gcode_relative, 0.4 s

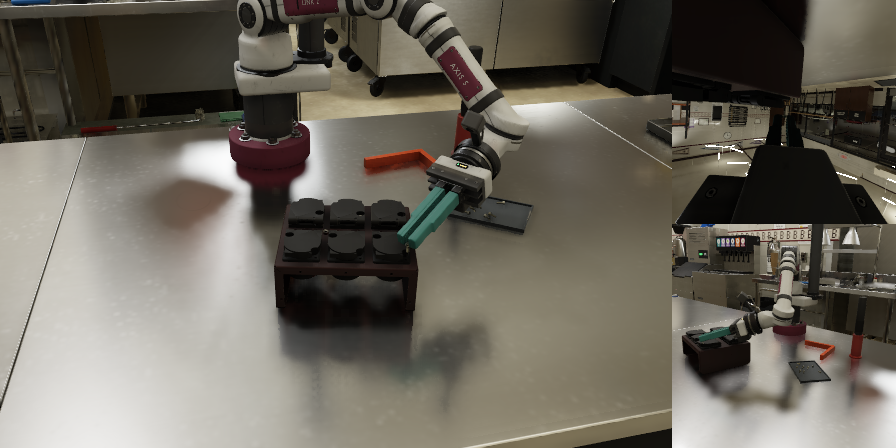R 563 116 114, 56 -76 -33, 81 59 0, 6. Camera 1201 -133 531, -84 19 -51, 22 98 1

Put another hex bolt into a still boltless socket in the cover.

G91 G1 X0.2 Y-0.3 Z-3.4 A0.0 B0.0 C0.0 S3.7
